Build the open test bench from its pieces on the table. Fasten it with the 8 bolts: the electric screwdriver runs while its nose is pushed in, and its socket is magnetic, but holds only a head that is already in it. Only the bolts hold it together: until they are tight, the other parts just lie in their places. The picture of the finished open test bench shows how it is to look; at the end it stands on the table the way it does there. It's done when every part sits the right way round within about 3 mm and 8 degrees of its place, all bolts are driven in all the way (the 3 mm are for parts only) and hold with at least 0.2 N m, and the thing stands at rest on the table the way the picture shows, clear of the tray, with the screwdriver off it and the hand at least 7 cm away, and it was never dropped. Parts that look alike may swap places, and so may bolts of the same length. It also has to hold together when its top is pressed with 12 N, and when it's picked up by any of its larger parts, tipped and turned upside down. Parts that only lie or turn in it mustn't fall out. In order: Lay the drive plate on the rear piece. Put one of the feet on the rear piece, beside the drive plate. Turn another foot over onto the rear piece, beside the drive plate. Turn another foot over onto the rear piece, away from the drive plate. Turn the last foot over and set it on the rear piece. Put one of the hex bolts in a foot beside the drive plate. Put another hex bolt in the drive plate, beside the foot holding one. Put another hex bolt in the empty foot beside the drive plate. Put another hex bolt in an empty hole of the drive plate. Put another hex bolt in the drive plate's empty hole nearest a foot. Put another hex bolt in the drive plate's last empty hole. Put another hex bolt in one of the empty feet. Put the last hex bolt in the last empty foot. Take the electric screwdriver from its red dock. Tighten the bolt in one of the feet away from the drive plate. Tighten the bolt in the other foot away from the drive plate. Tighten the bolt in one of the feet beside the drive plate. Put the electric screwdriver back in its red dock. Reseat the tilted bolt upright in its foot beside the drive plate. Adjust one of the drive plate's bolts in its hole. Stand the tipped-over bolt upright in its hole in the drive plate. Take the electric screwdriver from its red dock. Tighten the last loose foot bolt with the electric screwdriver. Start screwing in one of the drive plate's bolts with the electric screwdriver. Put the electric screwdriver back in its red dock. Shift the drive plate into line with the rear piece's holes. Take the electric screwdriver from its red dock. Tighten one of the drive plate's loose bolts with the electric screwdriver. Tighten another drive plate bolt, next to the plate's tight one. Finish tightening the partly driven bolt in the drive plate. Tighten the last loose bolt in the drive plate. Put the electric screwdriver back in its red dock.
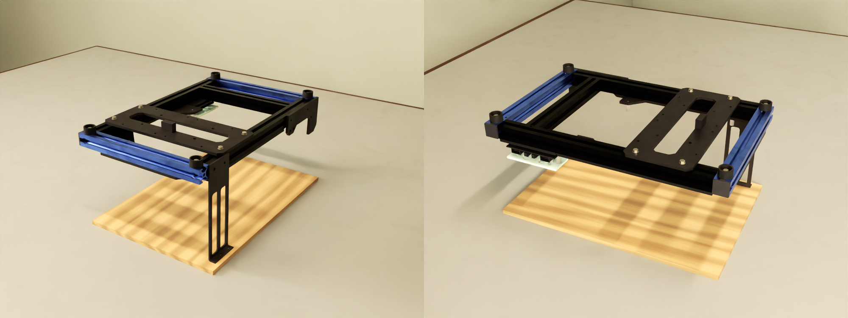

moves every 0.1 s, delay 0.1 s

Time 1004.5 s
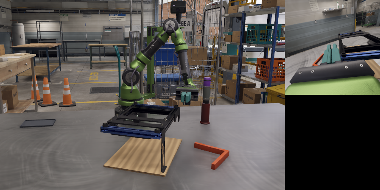C513 R544563509477498403403500523006e537494589

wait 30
R499500500
R498500501
R496500501
R494500502
R492500502
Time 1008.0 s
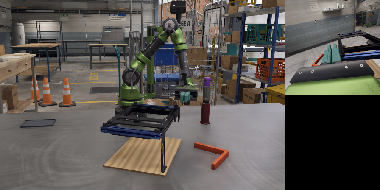C513 R543563509477498403403500523006e537493589

R492500502
R492500502
R491500502
R492501502
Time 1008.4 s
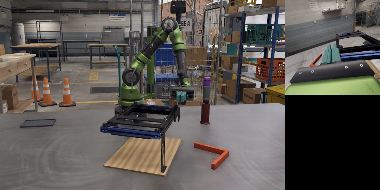C513 R539563510477498403403500523006e536492589

R493503502
R495504501
R497504500
R499503500
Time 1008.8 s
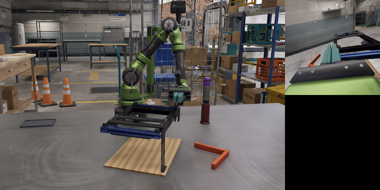C513 R536564511477497403403500523006e536493589

R500502501
R500501501
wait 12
R499500499
R499500498
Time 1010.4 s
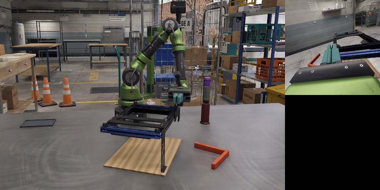C513 R536565511477498403403500523006e537493589

hold
hold
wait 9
R500501500
R500501501
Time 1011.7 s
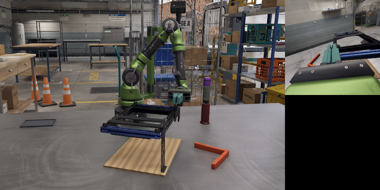C513 R536565510477498403403500523006e537493589

R500501501
R500502500
hold
R500501500
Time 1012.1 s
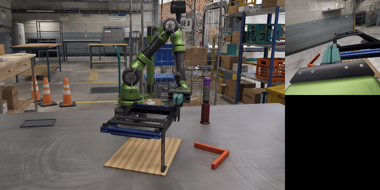C513 R536566510477498403403500523006e537494589

hold
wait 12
R500501501
hold
R500501500
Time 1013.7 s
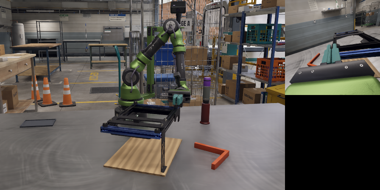C513 R536566511477498403403500523006e538494589

hold
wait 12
R501500500
hold
hold
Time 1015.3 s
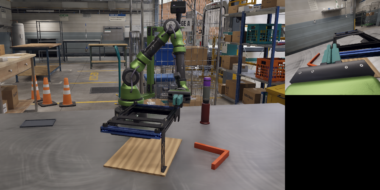C513 R536567511477498403403500523006e538494589

hold
hold
hold
hold
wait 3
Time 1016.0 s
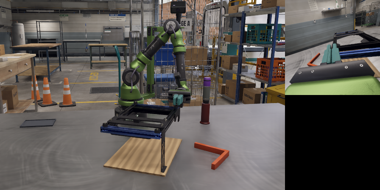C513 R536567511477498403403500523006e538494589

hold
hold
hold
R500501500
R499501500
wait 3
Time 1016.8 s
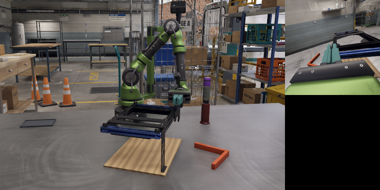C513 R536567511477497403403500523006e538494589

hold
hold
hold
hold
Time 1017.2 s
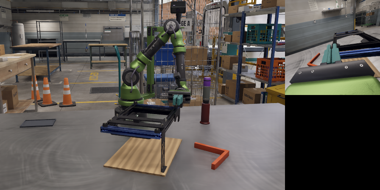C513 R536567511477497403403500523006e538494589

hold
hold
hold
hold
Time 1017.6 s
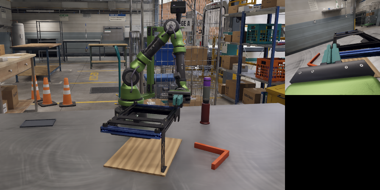C513 R536567511477497403403500523006e538494589

hold
hold
R500500500
hold
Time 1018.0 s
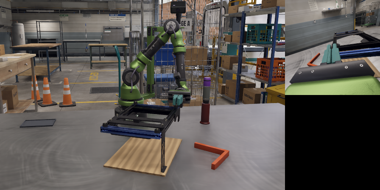C513 R536567511477497403403500523006e538494589

hold
hold
hold
hold
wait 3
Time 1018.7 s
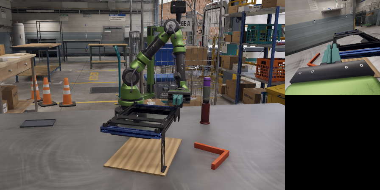C513 R536567511477498403403500523006e538494589

hold
hold
hold
hold
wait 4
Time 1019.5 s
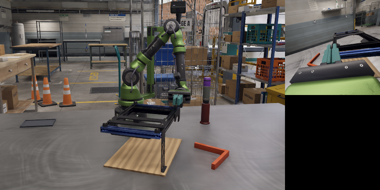C513 R536567511477498403403500523006e538494589

hold
hold
hold
hold
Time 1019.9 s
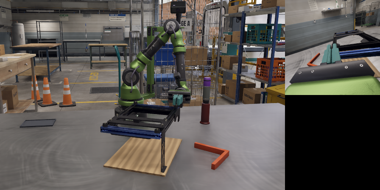C513 R536567511477498403403500523006e538494589

hold
hold
hold
hold
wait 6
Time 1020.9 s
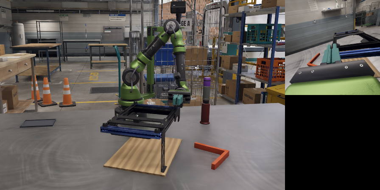C513 R536567511477498403403500523006e538494589

hold
hold
hold
hold
hold
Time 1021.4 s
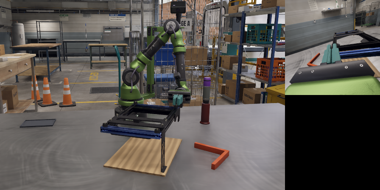C513 R536567511477498403403500523006e538494589

hold
hold
hold
hold
hold
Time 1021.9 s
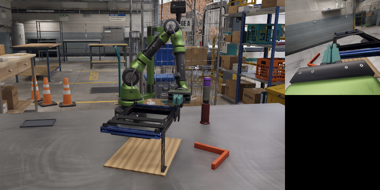C513 R536567511477498403403500523006e538494589

hold
hold
hold
hold
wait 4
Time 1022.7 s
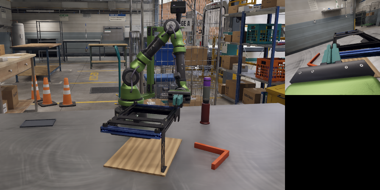C513 R536567511477498403403500523006e538494589

hold
hold
hold
hold
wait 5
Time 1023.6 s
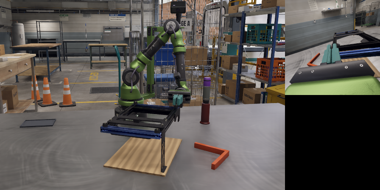C513 R536567511477498403403500523006e538494589

hold
hold
hold
hold
hold
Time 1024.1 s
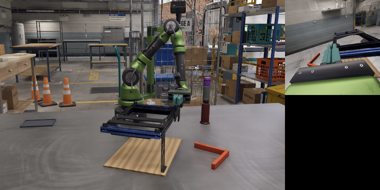C513 R536567511477498403403500523006e538494589

hold
hold
hold
hold
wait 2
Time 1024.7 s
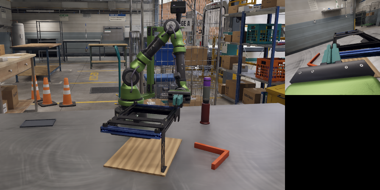C513 R536567511477498403403500523006e538494589

hold
hold
hold
hold
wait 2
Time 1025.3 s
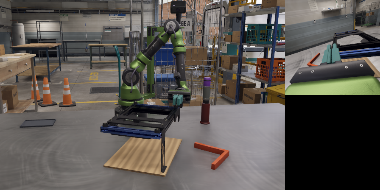C513 R536567511477498403403500523006e538494589

hold
hold
hold
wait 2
R500500500500500500515
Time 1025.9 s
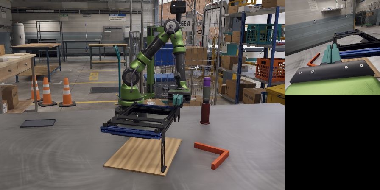C513 R536567511477498403403500523006e538494589

R500500500500500500509
hold
hold
hold
hold
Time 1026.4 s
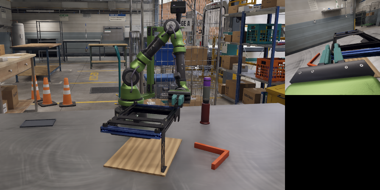C513 R536567511477498403403500523015e538494589

hold
R500495501
R499490501
R497492505504501499500
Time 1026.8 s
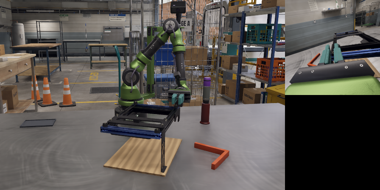C513 R536565511477498403403500523015e537494589

R494497510509502498540
R494504513513501496540
R496510516515501495540
R499510519516501494540
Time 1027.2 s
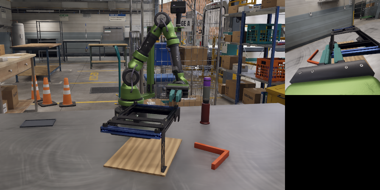C513 R534565516475513404403501525015e527486589

R501507520516500493540
R504503522515499493534
R507499524515497492500
R511494526514496491500
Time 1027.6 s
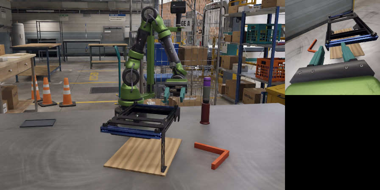C513 R535567525479538410403505525055e511479588

R515489526513495490500
R518483527512493490500
R520479528510491490500
R521475530508489490500
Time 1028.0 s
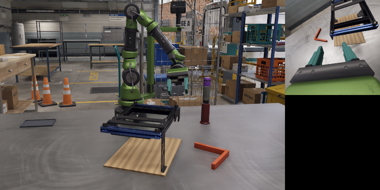C513 R542561537495557418403515517062e490476587

R523472532505487491500
R526472533502486493500
R527475534500485495500
R528484535497484498500
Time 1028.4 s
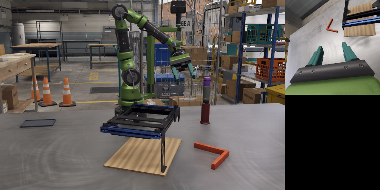C513 R552549552518562423404526498062e475477585

R528496535495484501500
R526509532494485504500
R525519529493486506500
R523529525494487509500
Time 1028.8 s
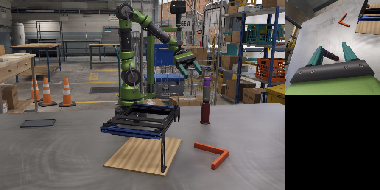C513 R564549567534556425406522474062e480476587

R521536521495489511500
R517537514496491511500
R512533507497494509500
R508526503499496506500e527506504
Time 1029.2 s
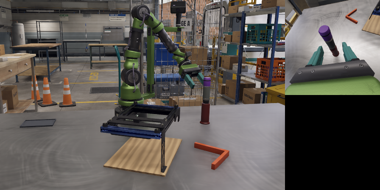C513 R572565575537556426409505458062e500477594

R505518502500497503500
R502512500500499502500
R501508500
R501505499
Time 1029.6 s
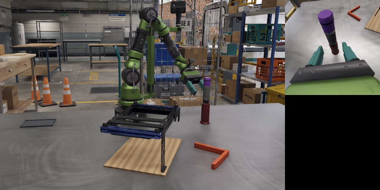C513 R574572576536557426410500456062e509479595

hold
hold
hold
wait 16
R501500497
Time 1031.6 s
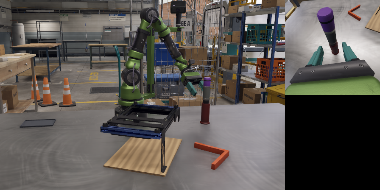C513 R575573576536558427410500456062e510479596

R503500494
R505499490
R508499486
R509500484
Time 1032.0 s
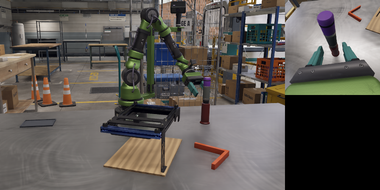C513 R576573572536558427410500456062e511479595

R508501485
R506500487
R504500491
R503500494
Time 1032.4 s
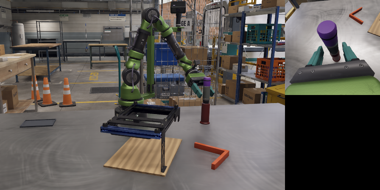C513 R579573566536558427410500456062e512480593

R502500496
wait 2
R500500500500500500460
R500500500500500500460
R500500500500500500460
hold
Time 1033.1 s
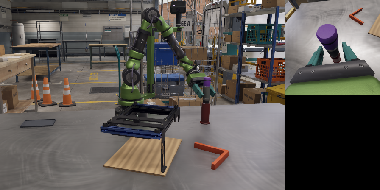C513 R580573565536558427410500456062e512480593

hold
R500500501500500500460
R500500501500499500464
hold
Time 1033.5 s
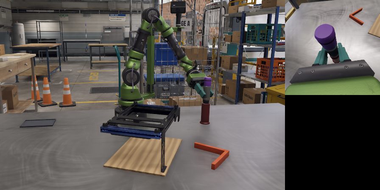C513 R580573565536557426410500456036e512480593

hold
hold
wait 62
R500497500
R500494500
